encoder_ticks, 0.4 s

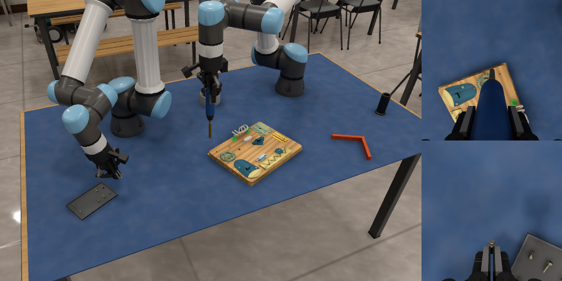R joints -46 -2 133 118 81 86, 407 -533 73, -5 27 -96, 74 -64 -22, 2. L joints 49 26 64 90 90 137, 407 -174 308, 0 0 -100, -100 3 0, 32. Camera 1337 -579 925, -71 31 -63, 40 92 1
1529,2030,3564,3393,2972,3021,2,2601,2339,2779,3070,3075,3604,32

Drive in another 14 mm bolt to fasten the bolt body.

1540,2030,3566,3290,2862,2865,0,2660,2358,2767,3079,3072,3663,0
